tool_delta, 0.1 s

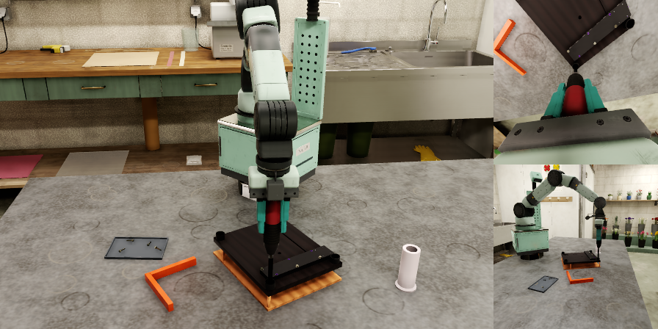R 52 505 840, -1 100 -1, 100 1 5, 34. Camera 712, 0 40 92, 100 0 0

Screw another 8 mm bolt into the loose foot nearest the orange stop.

R500500502499500500466
